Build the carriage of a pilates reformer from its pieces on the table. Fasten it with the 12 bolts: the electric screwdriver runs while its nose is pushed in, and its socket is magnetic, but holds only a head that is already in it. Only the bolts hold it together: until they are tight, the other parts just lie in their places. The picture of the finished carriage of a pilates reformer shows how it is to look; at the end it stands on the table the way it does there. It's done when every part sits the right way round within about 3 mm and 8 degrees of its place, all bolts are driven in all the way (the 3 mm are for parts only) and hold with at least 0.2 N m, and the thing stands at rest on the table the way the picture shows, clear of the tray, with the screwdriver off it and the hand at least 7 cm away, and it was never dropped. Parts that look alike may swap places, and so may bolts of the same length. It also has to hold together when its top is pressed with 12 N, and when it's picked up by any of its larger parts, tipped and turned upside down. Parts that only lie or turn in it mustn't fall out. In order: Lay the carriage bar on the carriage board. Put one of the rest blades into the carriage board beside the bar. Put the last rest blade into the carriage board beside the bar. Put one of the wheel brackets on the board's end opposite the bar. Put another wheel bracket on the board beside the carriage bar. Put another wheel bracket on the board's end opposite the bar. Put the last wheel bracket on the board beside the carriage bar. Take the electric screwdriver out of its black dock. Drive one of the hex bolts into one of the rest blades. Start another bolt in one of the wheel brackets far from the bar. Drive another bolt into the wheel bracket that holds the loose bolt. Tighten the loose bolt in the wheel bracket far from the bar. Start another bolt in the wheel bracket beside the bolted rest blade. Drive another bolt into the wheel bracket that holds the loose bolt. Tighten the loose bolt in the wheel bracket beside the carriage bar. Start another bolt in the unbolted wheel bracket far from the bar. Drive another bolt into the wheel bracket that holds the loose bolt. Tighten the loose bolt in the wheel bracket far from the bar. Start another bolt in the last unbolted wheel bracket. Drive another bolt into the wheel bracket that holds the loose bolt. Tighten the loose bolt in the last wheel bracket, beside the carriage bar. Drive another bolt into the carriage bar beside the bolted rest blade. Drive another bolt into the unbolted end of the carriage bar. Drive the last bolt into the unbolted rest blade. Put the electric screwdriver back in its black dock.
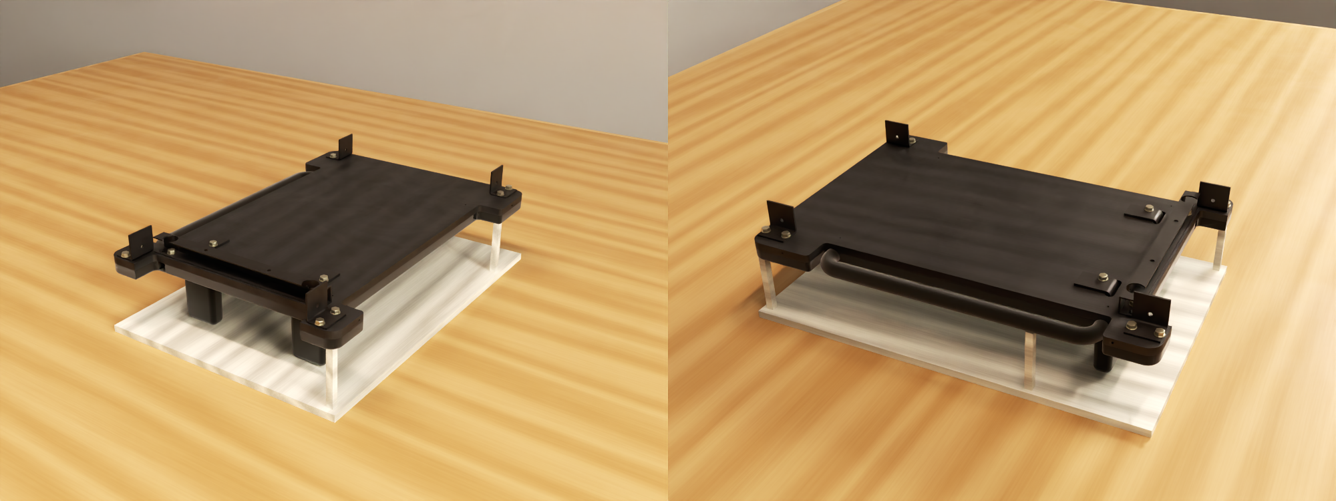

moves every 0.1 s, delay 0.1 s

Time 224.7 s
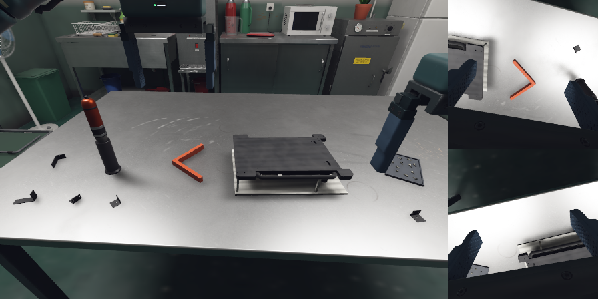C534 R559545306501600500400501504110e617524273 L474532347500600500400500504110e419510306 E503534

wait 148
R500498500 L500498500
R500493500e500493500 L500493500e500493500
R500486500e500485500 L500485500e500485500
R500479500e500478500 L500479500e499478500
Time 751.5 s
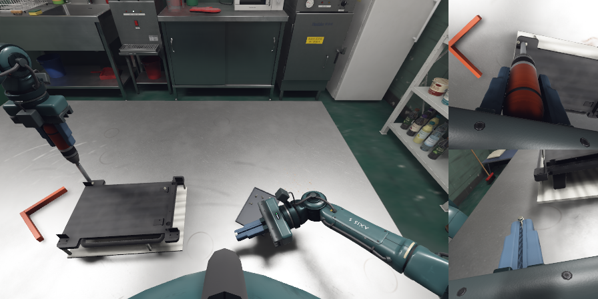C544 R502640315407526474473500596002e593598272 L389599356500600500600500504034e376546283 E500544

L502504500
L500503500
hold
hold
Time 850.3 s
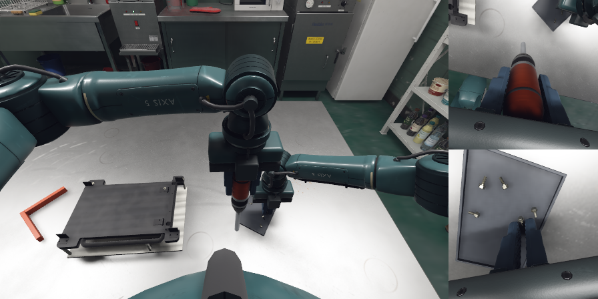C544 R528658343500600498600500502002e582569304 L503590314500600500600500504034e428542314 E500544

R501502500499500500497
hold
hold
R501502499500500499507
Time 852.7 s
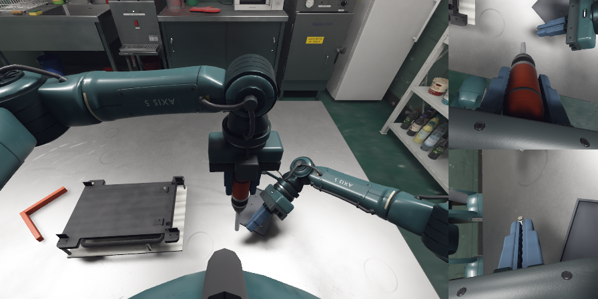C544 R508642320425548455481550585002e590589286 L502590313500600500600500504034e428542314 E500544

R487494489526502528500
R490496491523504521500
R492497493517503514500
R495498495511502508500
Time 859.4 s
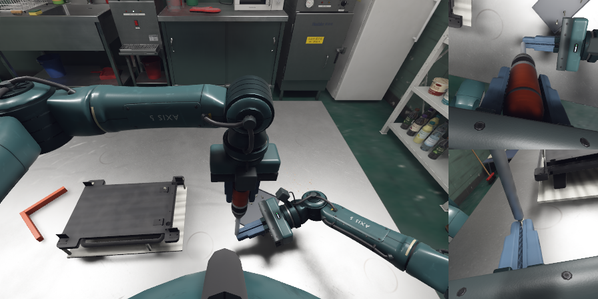C544 R502640315407526474473500596002e594597273 L503597314500600500600500504034e428546314 E500544

hold
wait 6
L500500501
hold
L500500501
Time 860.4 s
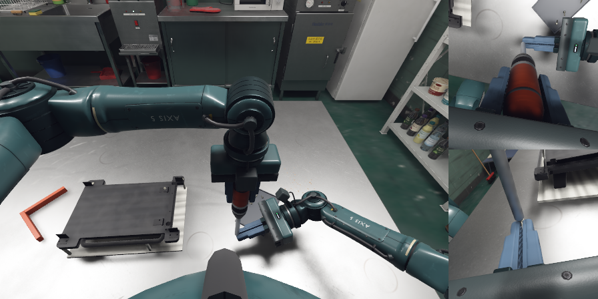C544 R502640315407526474473500596002e594597273 L503597314500600500600500504034e428546314 E500544

hold
hold
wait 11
L500501499
L500503499
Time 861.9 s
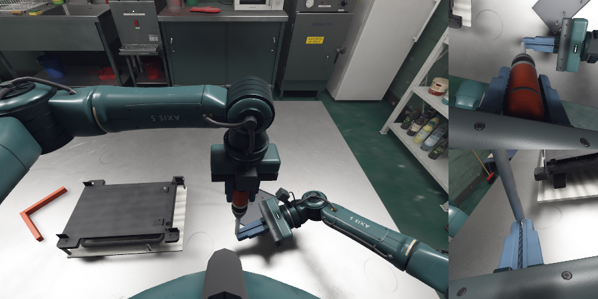C544 R502640315407526474473500596002e594597273 L503597314500600500600500504034e428546314 E500544

L500504499
R499498500500500501500 L500505499
R499497500500500503500 L499505499
R499497500499500505500 L499504499
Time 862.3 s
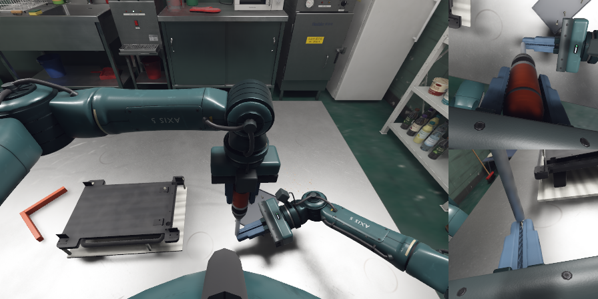C544 R502640315407525474473500596002e594597273 L503598314500600500600500504034e428547314 E500544

R499497500498500508500
R499497499497500510500 L500503499500501500490
R498497499497500512500 L500503499499501500490
R499497500497500512500 L500503499500500500490
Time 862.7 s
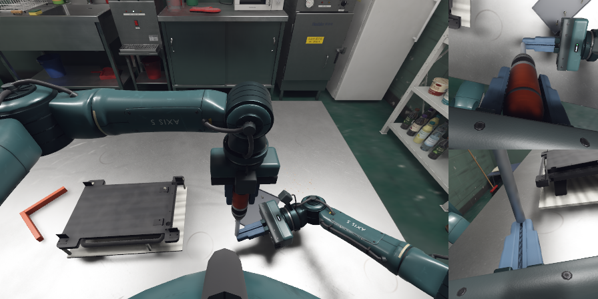C544 R502640315405514473473500596002e591599272 L503598314500600501600500504034e428547314 E500544

R499497500498500511500 L500503499500500500490
R499497500498500509500
R499498500499500505507
hold
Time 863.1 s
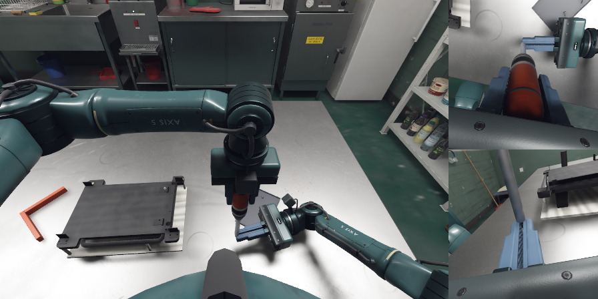C544 R501639315404500473473499596003e585603271 L503598314500600501600500504034e428547314 E500544

R500498500
L500502499
L499499500
L499498501499500500500
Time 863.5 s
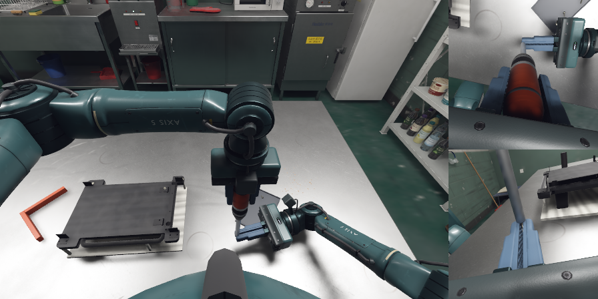C544 R501639315404500473473499596003e586603271 L503598314500600501600500504034e428547314 E500544

L499498501
R500499499499500501507
L500499500
hold
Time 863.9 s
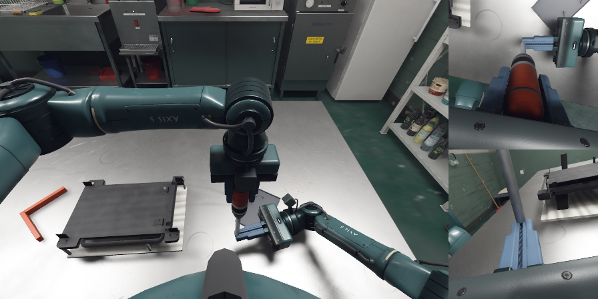C544 R501639315404499473473499596002e586603271 L503597314500600500600500504034e428546314 E500544

hold
hold
hold
hold
R500500500
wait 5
R500500500500500500515
R500500500500500500510
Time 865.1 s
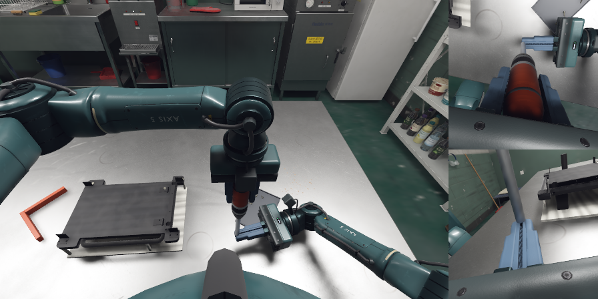C544 R501639315404499473473500596005e585603271 L503597314500600500600500504034e428546314 E500544

hold
hold
hold
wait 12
R502500500 L499497500
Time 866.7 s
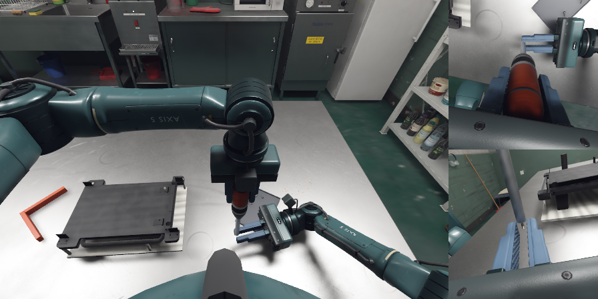C544 R501639315404499473473500596012e585603271 L503597314500600500600500504034e428546314 E500544

R510500502501499499500 L498491500
R517496505503497499500 L493485500
R516483504510490498500 L480482499
R512471503517483495500 L465482498
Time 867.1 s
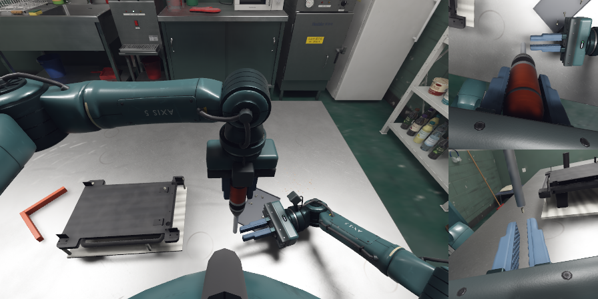C544 R507636316406503467467493594012e588600274 L498592314500600500600500504034e424544314 E500544

R509466503522478491500e512471529 L456482499
R508465504525477489500 L452482500
R508472505527477488500 L450483499
R509481507527478486503 L450486497
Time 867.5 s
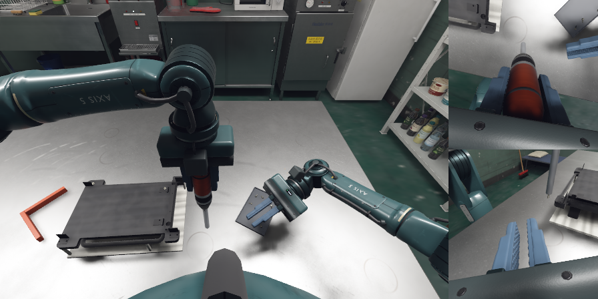C544 R511622318423533445436470571012e592588286 L479585313500600501600500504034e404541307 E500544

R509490509527479486500 L451489497
R509496510527480487497 L451492498
R509502511528480486500 L450495498
R509508514528481484497 L449498497
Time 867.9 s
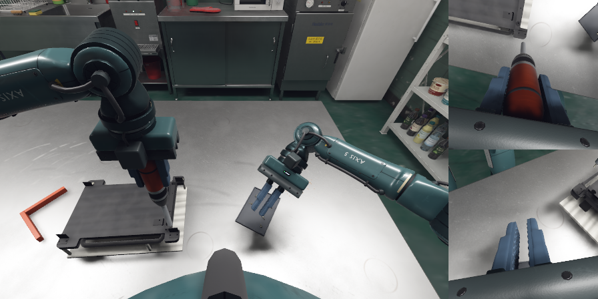C544 R514620321447565445415464538012e591580293 L460582312500600500600500504034e390540299 E500544

R510518515529482482500 L449498497
R511529516531483480500 L449497498
R511541517533483480500 L449497498
R510547516533484482500 L450499497
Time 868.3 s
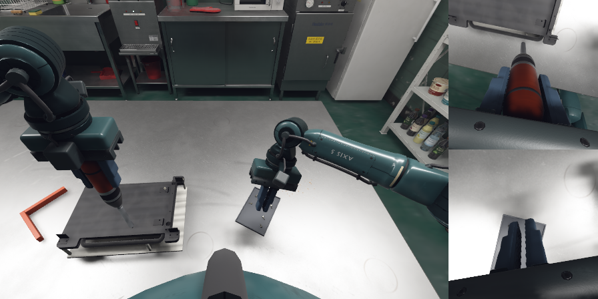C544 R520633329486596478401485496007e589574298 L435581311500600500600500504034e371541276 E500544

R507543512525488487500 L451503497
R504536508516492493500 L452507498
R503529504 L452510499
R502521501502499499500 L452511500
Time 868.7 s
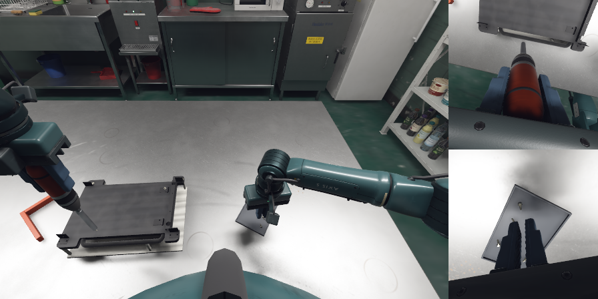C544 R522649333500600503402500480007e587577297 L414584310500600500600500504034e363542257 E500544

R501511500 L453511499
L458512498
L474513498
L489511499
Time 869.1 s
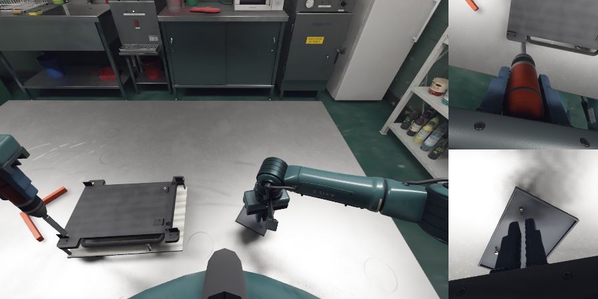C544 R522652333500600503402501480007e587578297 L397590309500600500600500504034e361541245 E500544

L498506500
R500500500
hold
hold
L500499500
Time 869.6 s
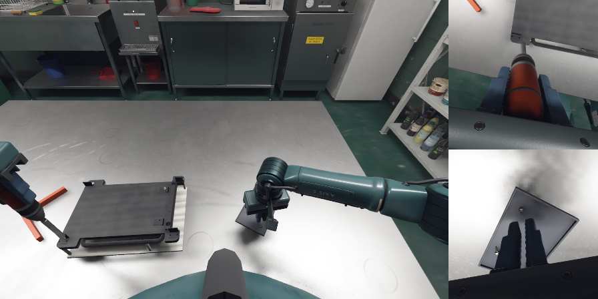C544 R522652333500600503402501480007e586579297 L396592309500600500600500504034e361541244 E500544

hold
hold
hold
hold
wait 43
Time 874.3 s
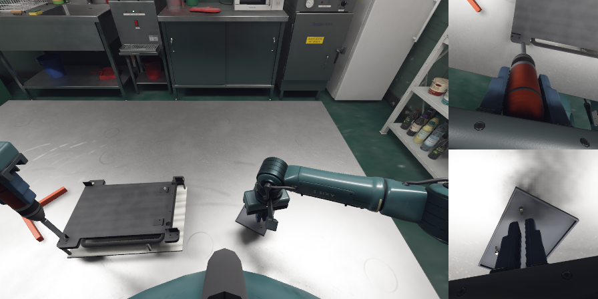C544 R522652333500600503402501480007e586579297 L396592309500600500600500504034e361541244 E500544

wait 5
R500503499500502500500 L498501501
R500507499500504500500 L493504502
R500510499500504500500 L492508503
R501509499500503500500 L495511502
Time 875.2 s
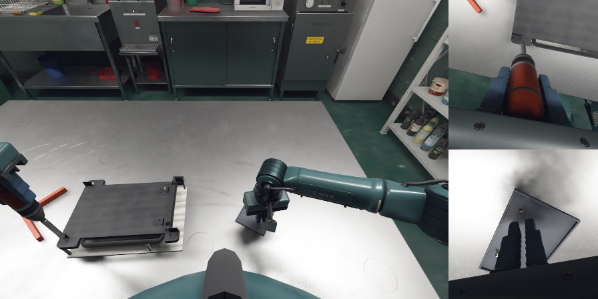C544 R522654333500600503401501484007e586580297 L394594310500600500600500504034e361541244 E500544

R501508499500502501500 L498511501
R500506500 L499508500
R500505500500501500500 L500506500
R499504500 L500504500
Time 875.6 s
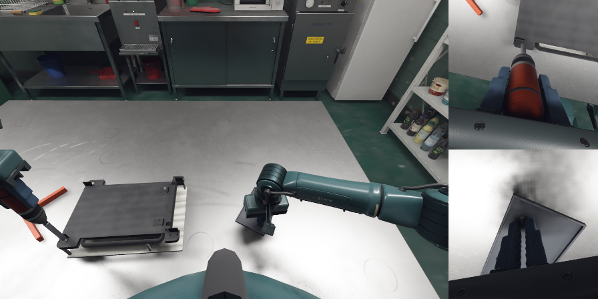C544 R522657333500600503401500486007e585581296 L393598310500600500600500504034e361541244 E500544

R500503500 L500502500
R500503500
hold
hold
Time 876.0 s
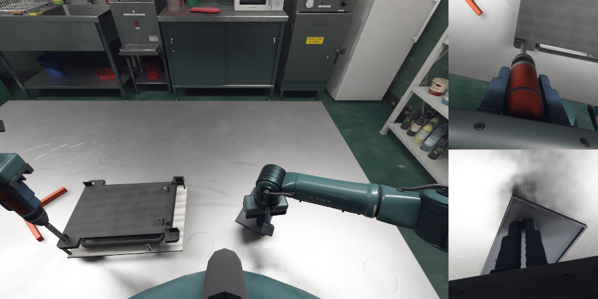C544 R522658333500600503401500487007e585581296 L393600310500600500600500504034e361541244 E500544

hold
hold
hold
L500499501
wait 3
L500500500
L500501500
